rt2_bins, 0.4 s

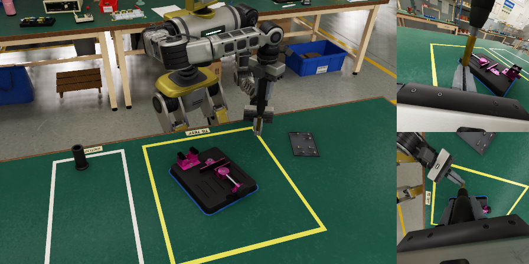R 437 -45 260, -1 0 -100, 99 13 -1, 34. L 430 -38 94, 70 -70 -16, -71 -71 0, 4. Base. Camera 1107 -809 841, -64 48 -60, 60 80 0

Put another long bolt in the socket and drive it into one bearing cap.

0 127 128 127 128 128 8 199 128 128 128 128 128 128 255 128 128 128
